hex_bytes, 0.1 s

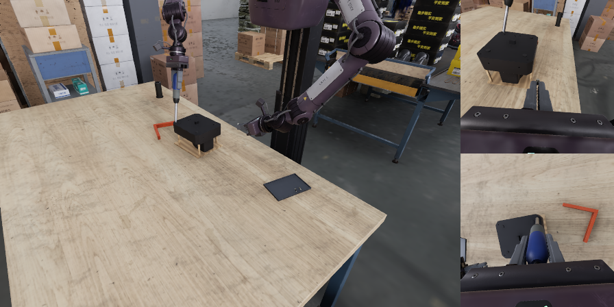R -225 377 1083, -6 94 -33, -65 21 73, 30. L 48 509 968, -69 41 59, 65 -1 76, 2. Base. Camera 1394, 1 55 83, 100 -1 0

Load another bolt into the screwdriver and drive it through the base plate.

7E780E7F081681E80AFFF800800800800800800F49800800800
